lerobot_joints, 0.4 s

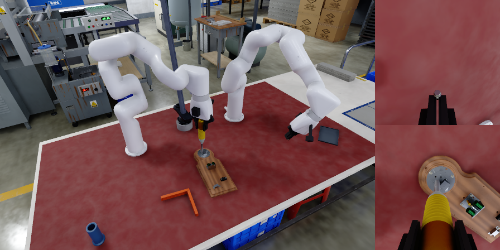R joints 22 -19 30 136 10 60 103, 285 -22 211, 1 0 -100, 84 54 1, 34. L joints -25 18 1 122 16 69 -52, 426 430 72, -31 -42 -85, -25 -83 50, 2. Camera 1057 -404 858, -74 30 -60, 41 91 -6
{"right_j1.pos": 21.9, "right_j2.pos": -18.5, "right_j3.pos": 29.9, "right_j4.pos": 136.2, "right_j5.pos": 10.1, "right_j6.pos": 60.2, "right_j7.pos": 102.8, "right_grip.pos": 38, "left_j1.pos": -24.7, "left_j2.pos": 18.0, "left_j3.pos": 1.1, "left_j4.pos": 121.5, "left_j5.pos": 15.5, "left_j6.pos": 69.2, "left_j7.pos": -52.2, "left_grip.pos": 2}

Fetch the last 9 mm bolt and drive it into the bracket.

{"right_j1.pos": 22.0, "right_j2.pos": -18.6, "right_j3.pos": 29.9, "right_j4.pos": 137.1, "right_j5.pos": 10.2, "right_j6.pos": 59.2, "right_j7.pos": 102.7, "right_grip.pos": 23, "left_j1.pos": -24.2, "left_j2.pos": 14.8, "left_j3.pos": 6.1, "left_j4.pos": 127.7, "left_j5.pos": 22.5, "left_j6.pos": 68.4, "left_j7.pos": -66.4, "left_grip.pos": 0}
